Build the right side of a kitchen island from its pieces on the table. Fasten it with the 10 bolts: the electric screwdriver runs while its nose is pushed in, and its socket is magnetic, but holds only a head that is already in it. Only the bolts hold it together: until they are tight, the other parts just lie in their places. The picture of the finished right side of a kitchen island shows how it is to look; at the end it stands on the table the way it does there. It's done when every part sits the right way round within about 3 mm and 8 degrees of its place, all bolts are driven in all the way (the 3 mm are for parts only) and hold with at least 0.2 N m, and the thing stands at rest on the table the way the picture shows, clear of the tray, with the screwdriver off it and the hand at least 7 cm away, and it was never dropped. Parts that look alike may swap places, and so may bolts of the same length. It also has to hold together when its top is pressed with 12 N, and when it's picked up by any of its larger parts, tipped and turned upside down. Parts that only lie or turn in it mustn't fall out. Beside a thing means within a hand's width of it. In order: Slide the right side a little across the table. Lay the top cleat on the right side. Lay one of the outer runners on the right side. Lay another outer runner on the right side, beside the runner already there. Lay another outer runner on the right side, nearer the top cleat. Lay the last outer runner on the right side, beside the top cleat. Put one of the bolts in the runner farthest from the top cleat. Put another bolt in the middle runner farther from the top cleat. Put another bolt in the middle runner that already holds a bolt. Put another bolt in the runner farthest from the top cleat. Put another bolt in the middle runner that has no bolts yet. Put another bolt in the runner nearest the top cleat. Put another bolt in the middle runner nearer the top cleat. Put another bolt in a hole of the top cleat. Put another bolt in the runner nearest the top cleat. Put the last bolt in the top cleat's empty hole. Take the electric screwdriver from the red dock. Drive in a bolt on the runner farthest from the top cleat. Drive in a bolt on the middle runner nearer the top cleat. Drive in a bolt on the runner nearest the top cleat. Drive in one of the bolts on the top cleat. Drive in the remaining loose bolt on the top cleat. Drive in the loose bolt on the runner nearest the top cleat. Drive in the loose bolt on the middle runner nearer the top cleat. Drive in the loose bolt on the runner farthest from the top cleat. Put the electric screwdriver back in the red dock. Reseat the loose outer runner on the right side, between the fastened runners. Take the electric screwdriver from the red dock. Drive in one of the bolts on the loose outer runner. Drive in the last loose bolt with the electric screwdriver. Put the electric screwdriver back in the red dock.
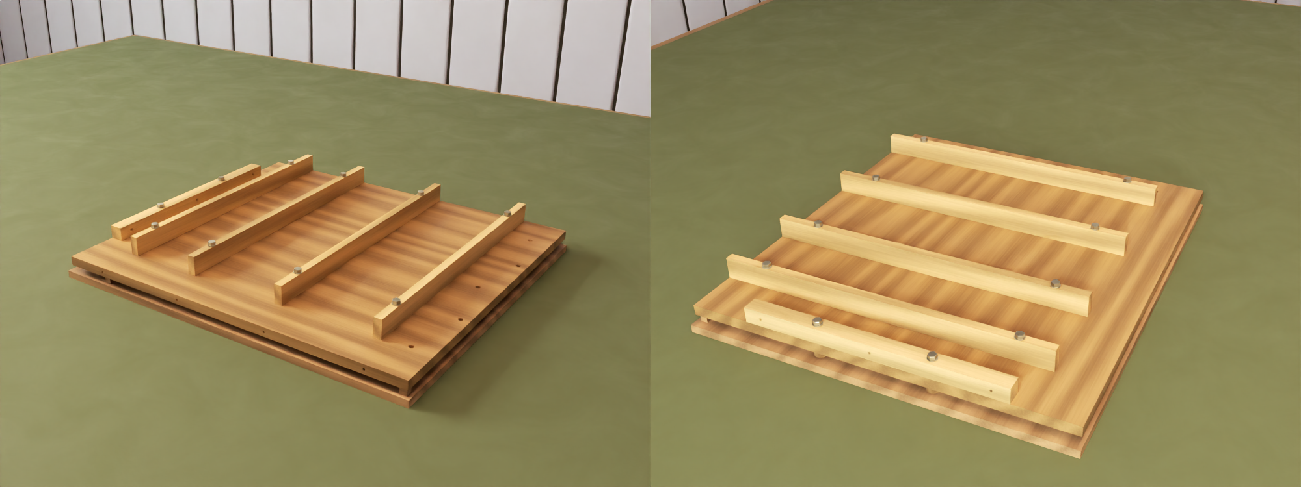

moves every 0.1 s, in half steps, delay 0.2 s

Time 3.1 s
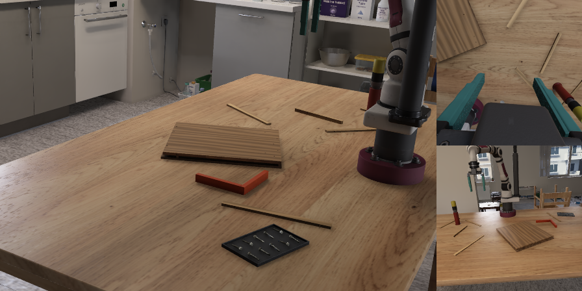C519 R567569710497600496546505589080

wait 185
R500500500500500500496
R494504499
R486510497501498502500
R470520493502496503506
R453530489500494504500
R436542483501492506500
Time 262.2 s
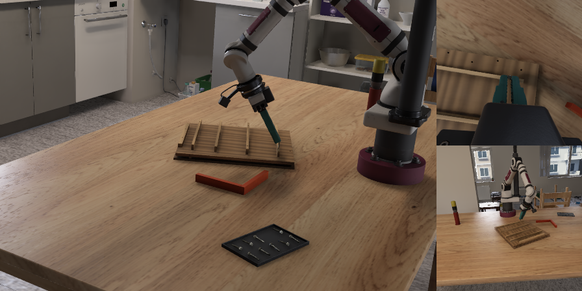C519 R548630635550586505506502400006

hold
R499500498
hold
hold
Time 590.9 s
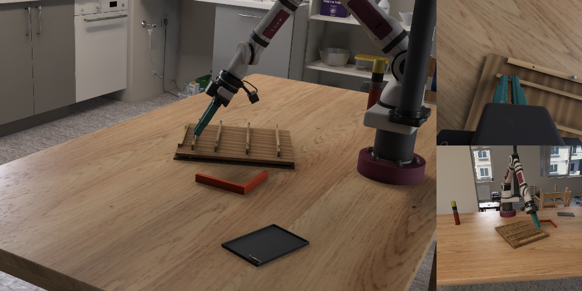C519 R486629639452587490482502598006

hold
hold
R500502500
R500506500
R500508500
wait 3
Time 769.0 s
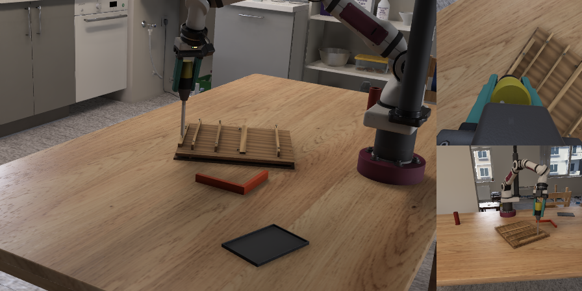C519 R479604654482595525588504548038

hold
R502506499
R502506499
hold
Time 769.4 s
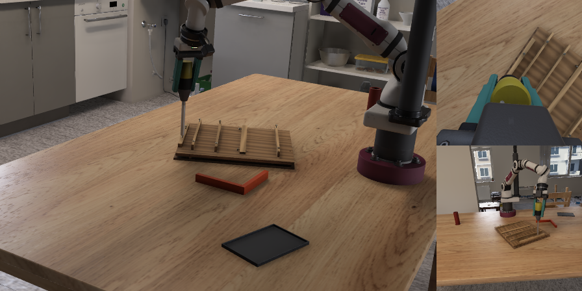C519 R479604654482595525588504548038

hold
hold
R501506502
hold
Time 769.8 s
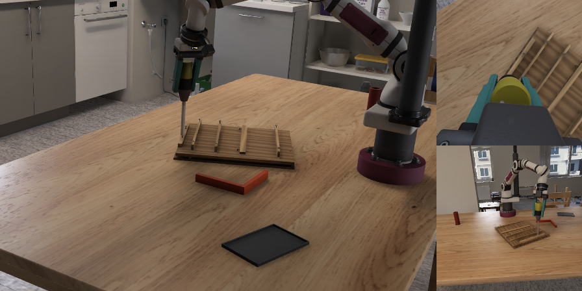C519 R479604654482595525588504548038

hold
R502506499
hold
hold
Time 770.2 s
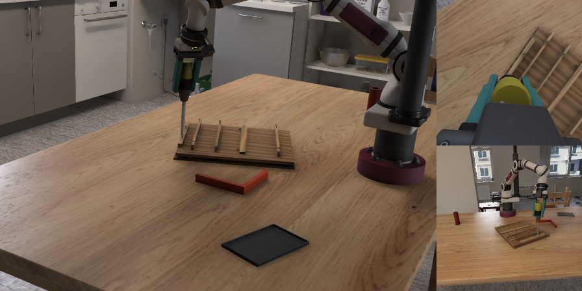C519 R479604654482595525588504548038

hold
R500506500
hold
hold
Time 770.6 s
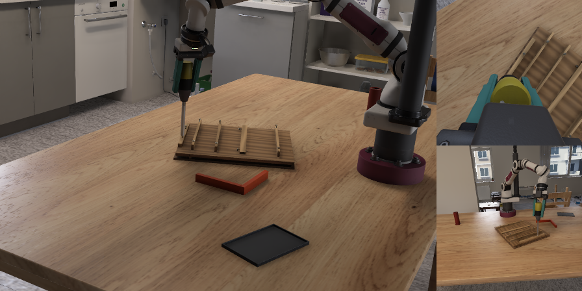C519 R479604654482595525588504548038

hold
R502506499
hold
hold
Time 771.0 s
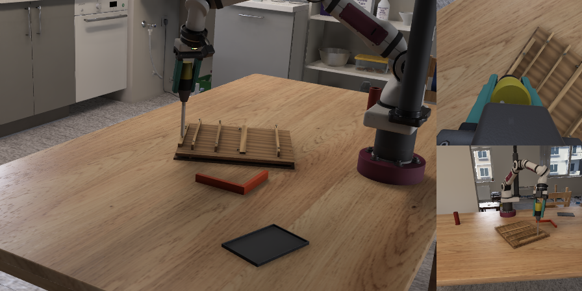C519 R479604654482595525588504548038

R500506500
hold
hold
hold
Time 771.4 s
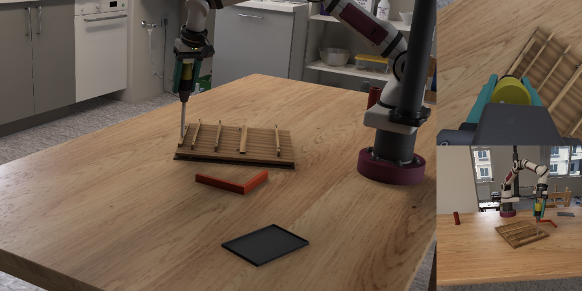C519 R479604654483595525588503548038

hold
hold
hold
R503506501
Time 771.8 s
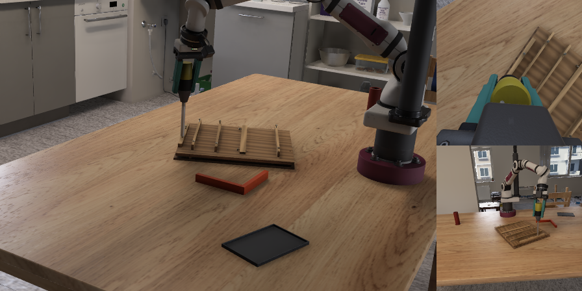C519 R479604654483595525588504548038

hold
hold
R500506500
hold
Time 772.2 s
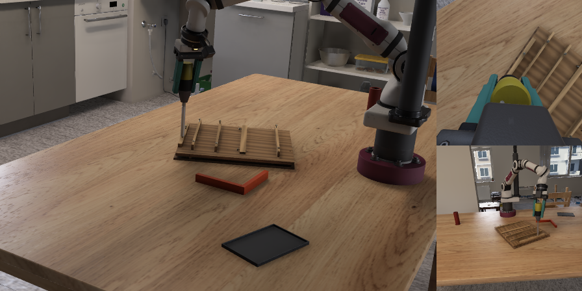C519 R479605654482595525588504548038

hold
hold
hold
hold
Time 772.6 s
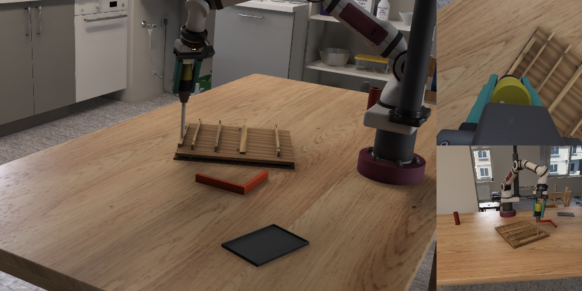C519 R479605654482595525588504548038

R500506500
hold
hold
hold
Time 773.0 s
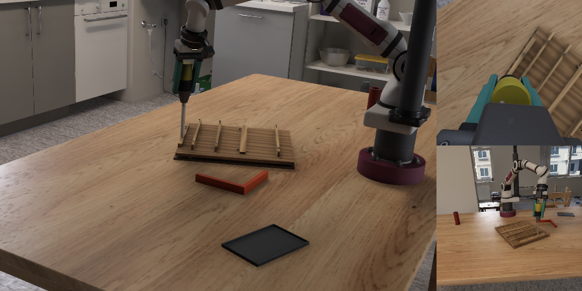C519 R479605654483595525588504548038

hold
hold
R502506499
hold
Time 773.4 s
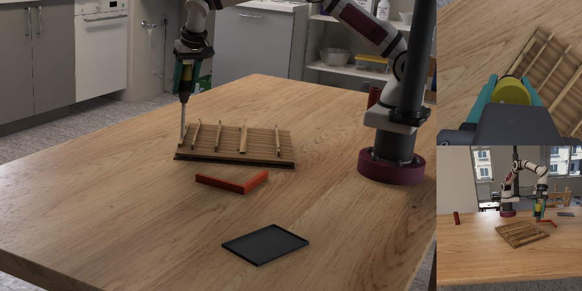C519 R479605654483595525588504548038

hold
R500506500
hold
hold
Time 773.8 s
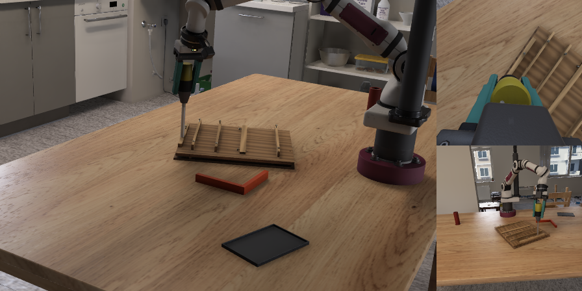C519 R479605654482595525588504548038

hold
hold
hold
hold
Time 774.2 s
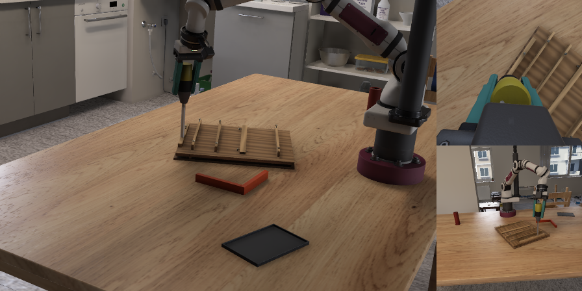C519 R479605654482595525588504548038

hold
hold
R500506500
hold
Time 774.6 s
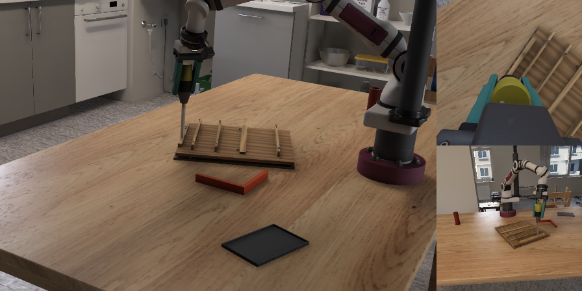C519 R479605654482595525588504548038

hold
R503504501
hold
hold
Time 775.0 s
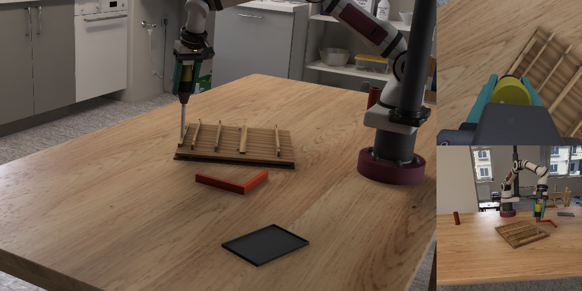C519 R479605654482595525588504548038

R500506500
hold
hold
hold
hold
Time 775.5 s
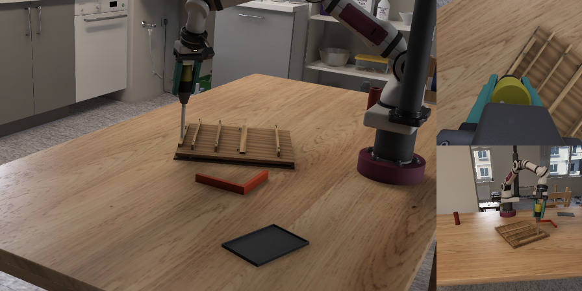C519 R479606654482595525588504548038

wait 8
R500504500500498500500
R500504500500496500500
R500500500500494500500
R500498500
R500496500500496500500
R500492500
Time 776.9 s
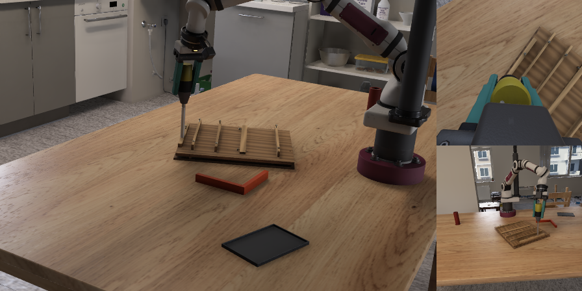C519 R479605654482595525586504551038

R500484500
R500476504
R501472509
R500472526500502500500
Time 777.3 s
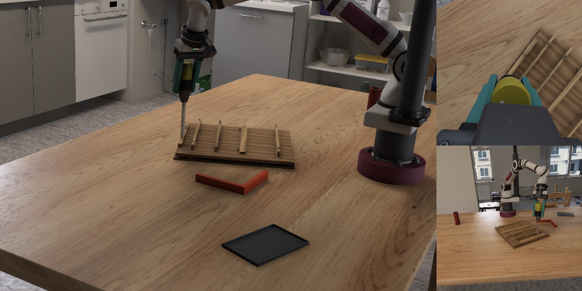C519 R479603654481595524585504552038

R501472547
R502480564500502500500
R504488575500504500500
R505496570
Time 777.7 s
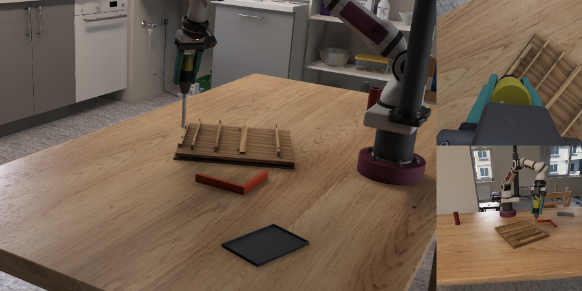C519 R479598661482595524586504551038

R505500553
R504502533
R501504516502502499500
hold
